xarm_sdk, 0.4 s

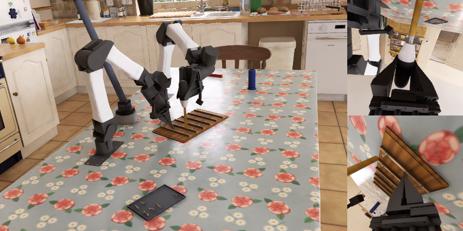R 262 -86 791, 45 18 -87, -80 -36 -48, 0. L 327 -117 937, -36 -92 -17, 93 -37 1, 36. Camera 767 -1321 1389, -34 86 -38, 94 34 -7
right.set_servo_cartesian([261.8, -86.3, 791.4, -151.0, -0.8, -66.4])
right.set_gripper_position(0)
left.set_servo_cartesian([326.7, -116.5, 936.6, 177.3, 80.0, 65.9])
left.set_gripper_position(411)

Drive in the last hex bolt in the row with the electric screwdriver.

right.set_servo_cartesian([261.8, -86.3, 791.4, -151.0, -0.8, -66.3])
left.set_servo_cartesian([324.5, -117.1, 929.2, 177.6, 80.0, 66.2])
left.set_gripper_position(380)
